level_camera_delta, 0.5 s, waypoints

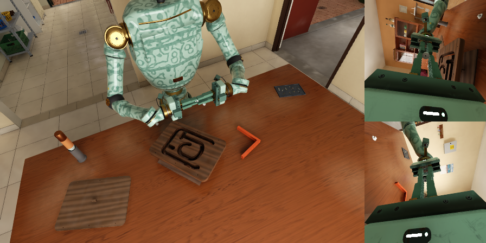R -17 623 661, 93 0 37, 0 -100 0, 9. L 9 623 665, -93 0 -37, 0 100 0, 17. Base. Camera 840, -9 75 65, 99 11 0

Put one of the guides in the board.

R500501500500500500513 L500500500500500500496 B500500500
